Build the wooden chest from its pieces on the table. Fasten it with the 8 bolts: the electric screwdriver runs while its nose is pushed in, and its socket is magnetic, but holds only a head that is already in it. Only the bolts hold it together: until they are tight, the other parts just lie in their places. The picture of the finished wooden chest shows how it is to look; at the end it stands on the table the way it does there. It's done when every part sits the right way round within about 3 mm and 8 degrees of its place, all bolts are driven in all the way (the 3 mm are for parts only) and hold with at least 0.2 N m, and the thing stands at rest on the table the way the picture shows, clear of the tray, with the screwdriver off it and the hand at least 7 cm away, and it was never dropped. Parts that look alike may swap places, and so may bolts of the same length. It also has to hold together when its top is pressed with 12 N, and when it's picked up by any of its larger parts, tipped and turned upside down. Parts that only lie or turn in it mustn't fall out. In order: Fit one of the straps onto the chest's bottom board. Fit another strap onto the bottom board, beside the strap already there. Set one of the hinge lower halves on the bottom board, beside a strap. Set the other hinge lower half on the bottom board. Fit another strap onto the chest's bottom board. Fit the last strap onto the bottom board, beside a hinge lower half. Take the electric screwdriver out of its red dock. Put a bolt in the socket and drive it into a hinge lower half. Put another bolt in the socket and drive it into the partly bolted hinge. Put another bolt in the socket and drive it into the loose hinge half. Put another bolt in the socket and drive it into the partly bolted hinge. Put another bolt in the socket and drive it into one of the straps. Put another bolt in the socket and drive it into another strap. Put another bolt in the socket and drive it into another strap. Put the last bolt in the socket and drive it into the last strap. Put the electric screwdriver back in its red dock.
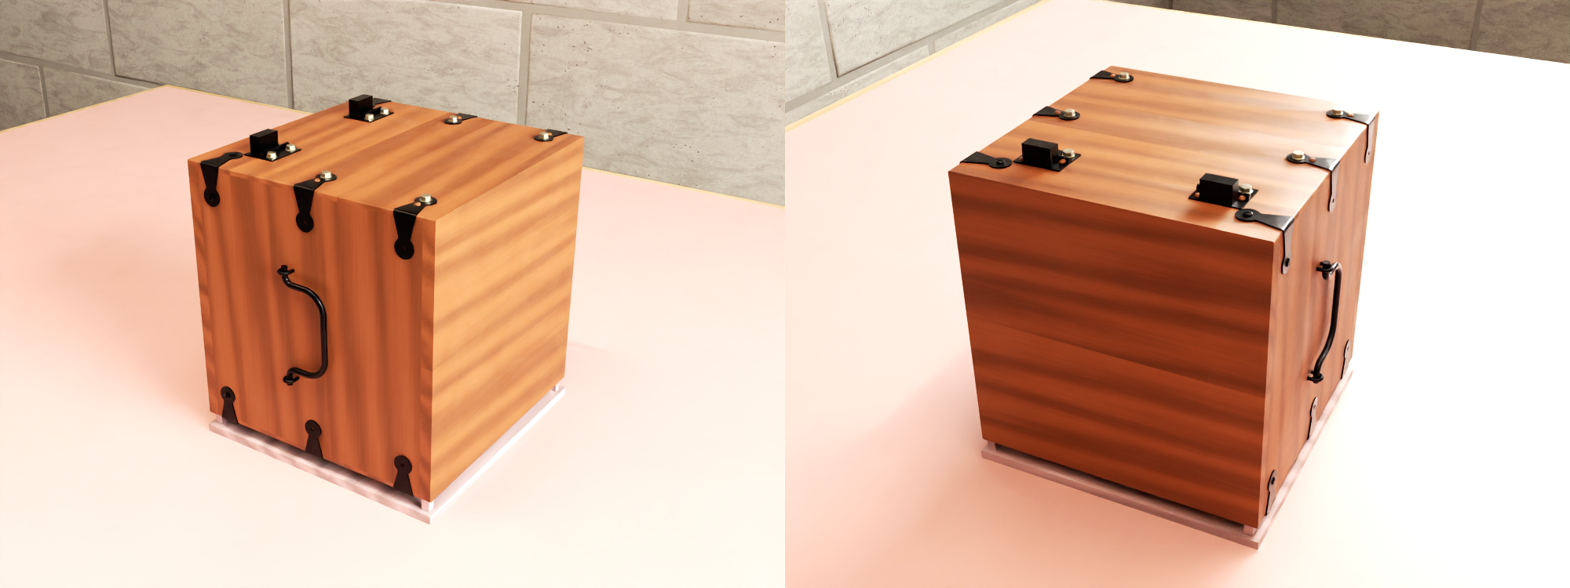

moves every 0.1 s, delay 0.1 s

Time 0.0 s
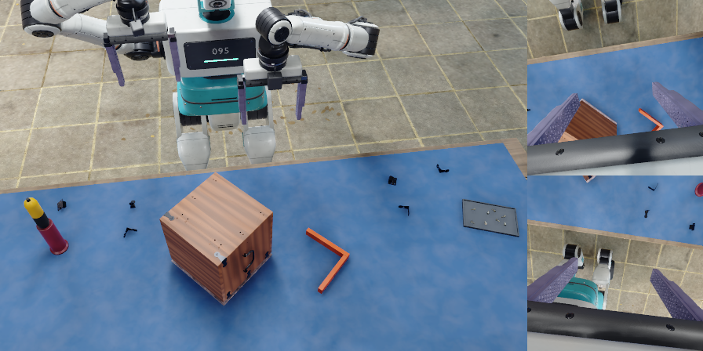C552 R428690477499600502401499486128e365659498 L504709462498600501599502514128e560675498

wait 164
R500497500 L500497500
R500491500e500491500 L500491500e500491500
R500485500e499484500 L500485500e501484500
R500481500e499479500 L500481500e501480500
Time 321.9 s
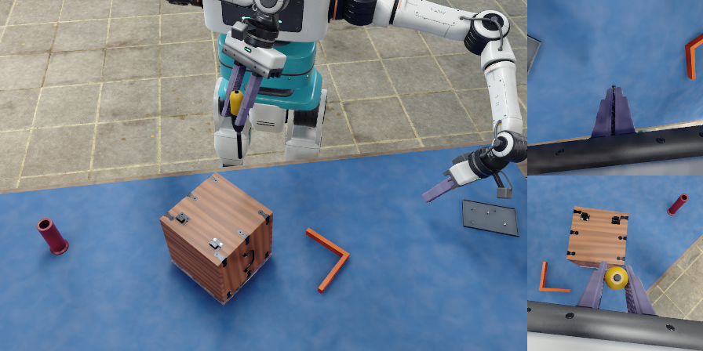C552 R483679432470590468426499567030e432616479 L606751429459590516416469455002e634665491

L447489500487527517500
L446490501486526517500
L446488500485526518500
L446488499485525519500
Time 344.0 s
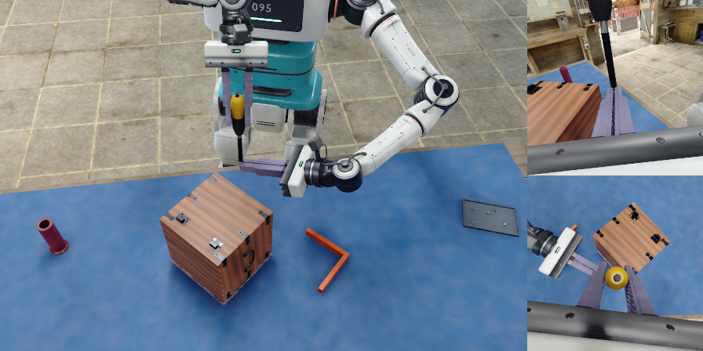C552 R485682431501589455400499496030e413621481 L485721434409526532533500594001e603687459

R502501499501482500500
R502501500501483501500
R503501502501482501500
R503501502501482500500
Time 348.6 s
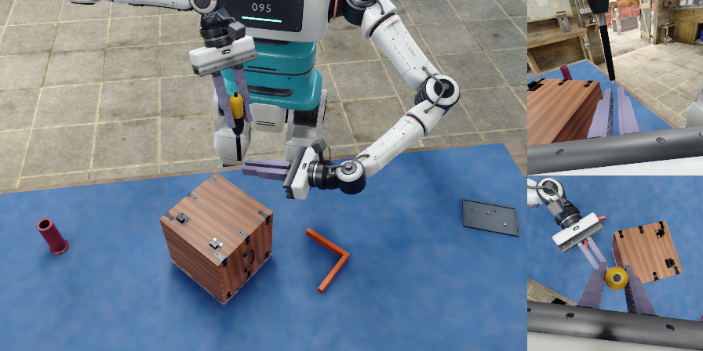C552 R486680430519590461411499455030e402629483 L488722433409526532533499594008e603688460

R479476474503520500500 L540514494504498493500
R473484467502525500500 L547514495506497489500
R469491464501528501500 L550513497506496487500
R468497464500528502500e518492495 L550512498506496487500
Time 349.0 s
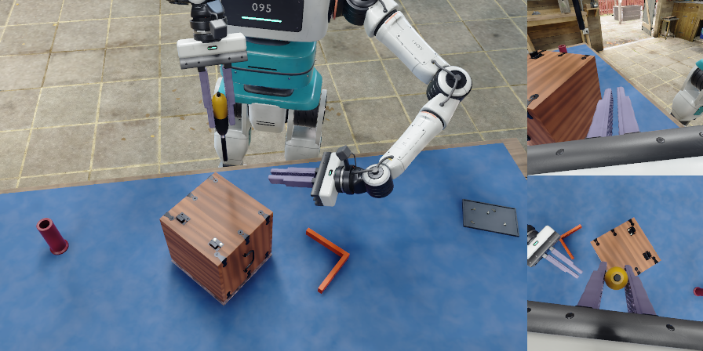C552 R476671418505592461401500486030e407624482 L506729431411535530528489595008e611685464

R469501464499528502500 L551511498507496487500
R469505464498528501500 L552511498507495486500e518482513
R470510465497527501500 L553511498507494486500
R473517469496524501500 L553510498506494486500
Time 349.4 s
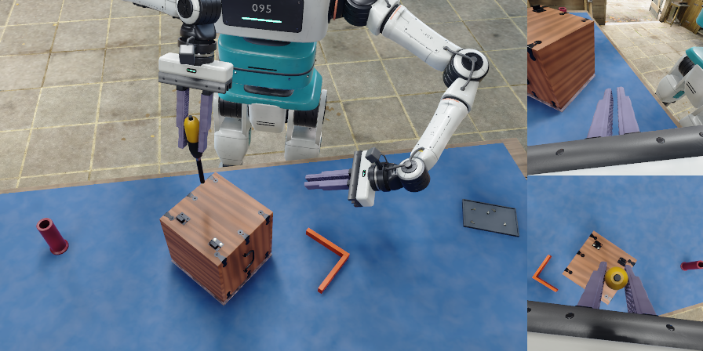C552 R462672402487592462404498529030e415623479 L529734430418550528517475595008e620678471

R479525477496519501500 L553509498506493486500
R486526485497513501500 L553509498506493486500
R494519493 L553509499506493486500
R499510498 L553510499506492486500
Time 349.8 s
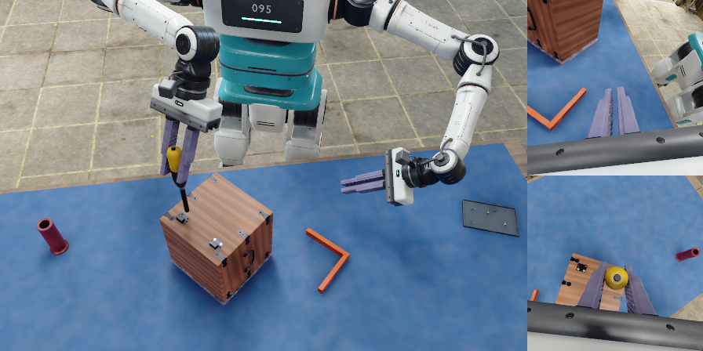C552 R454682393476590463415499553030e420628474 L553738429427564524499464593008e626672478

R500505500 L553510499505491486500e508490512
L553510498504491486500
L553511498504490486500
L552511499504490486500
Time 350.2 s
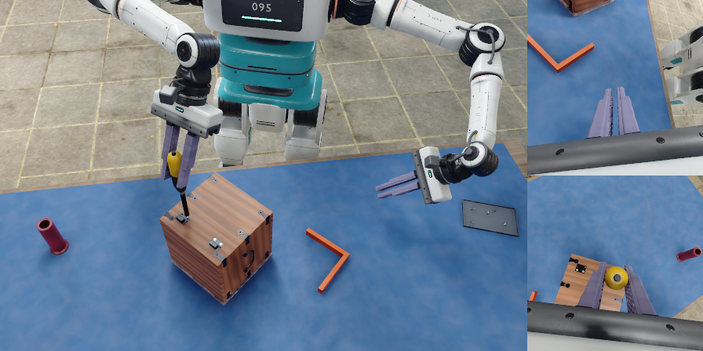C552 R454685393476590463415499552030e420629474 L577743428439577520478459589008e630669484

L552510498503490486500
L553510498503489486500
L552510499503488487500
L552510500502488487500
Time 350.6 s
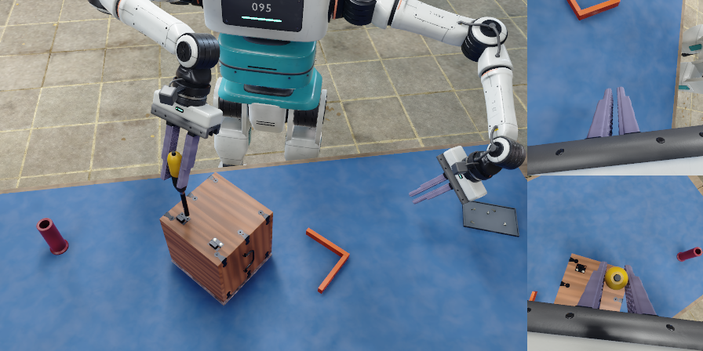C552 R454685393476590463415499552030e420629474 L600748427453587515455461581008e632667488

L553510501501489487500
R500500500 L554510500501488487500
L553510500500487487500
L552511500500488487500
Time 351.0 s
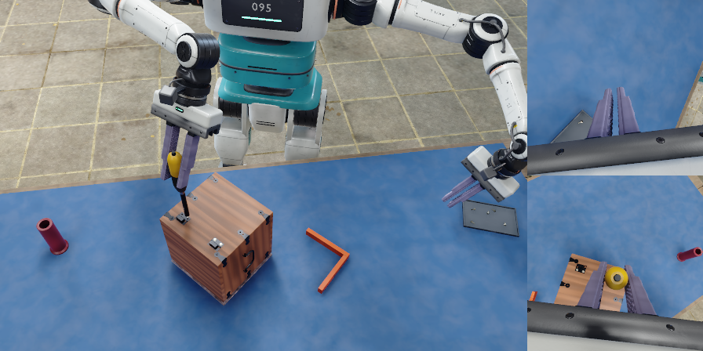C552 R454685393476590463415499552030e420629474 L624753427468594510434470569008e633667491

L552512500500488487500
L551513499499487487500
L552514500498487488500
L553516500497487488500
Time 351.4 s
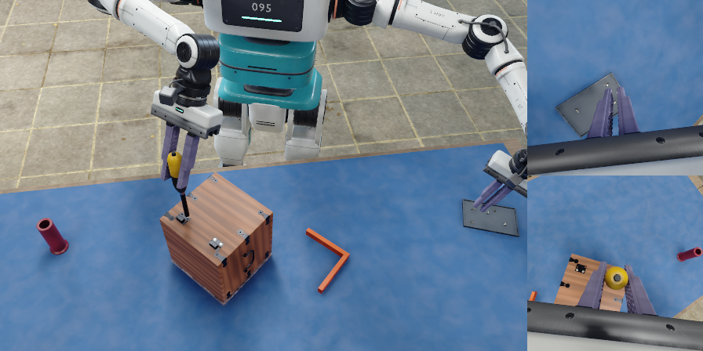C552 R454685392476590463415499552030e420629474 L648759427485599505418485554008e633667491

L551519499497487488500e495505489
L543521499497490490500
L526519497497494494500
L511515499499497497500
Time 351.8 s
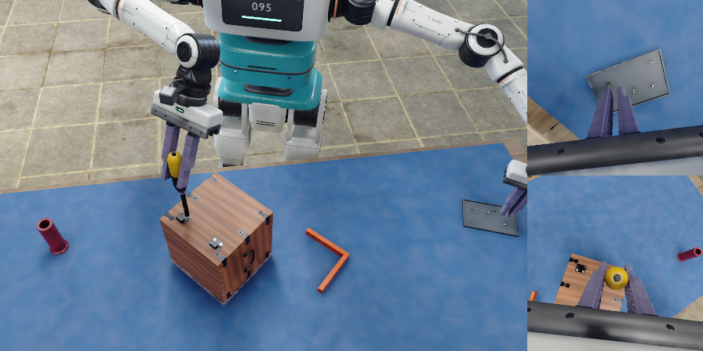C552 R454685392476590463415499552030e420629474 L669768426500600499408500539008e630672485

L503509498
L500504499
hold
L500500500
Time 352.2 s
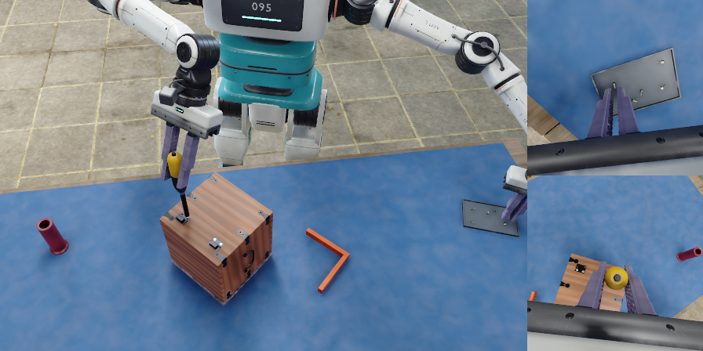C552 R454685392476590463415499552030e420629474 L669771426501600499408501538008e629673483

hold
hold
hold
hold
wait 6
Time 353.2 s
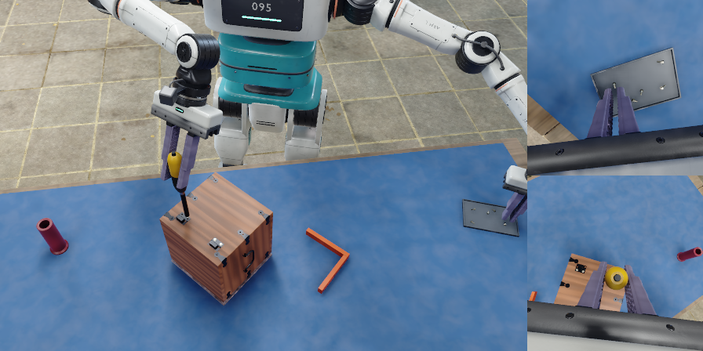C552 R454685392476590463415499552030e420629474 L669771426501600499408501538008e629673483

hold
hold
hold
hold
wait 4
